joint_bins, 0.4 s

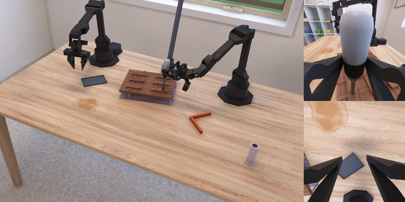R joints 11 8 93 0 79 0, 447 -395 156, 0 0 -100, 19 -98 0, 48. L joints 36 2 125 100 55 51, 302 87 198, -4 -97 -23, -100 5 -4, 36. Camera 1721 614 1085, -74 -31 -59, -42 91 4

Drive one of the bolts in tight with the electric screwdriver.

128 128 128 128 128 128 185 128 128 128 128 128 128 102
